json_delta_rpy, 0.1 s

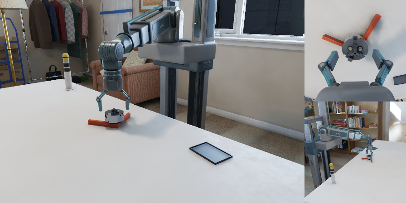R 567 209 69, 0 0 -100, -84 55 0, 92. Base. Camera 1104 983 405, -66 -68 -31, -72 69 0

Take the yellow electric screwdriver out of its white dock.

{"arm": {"position": {"x": -0.2, "y": 0.3, "z": 3.5}}}
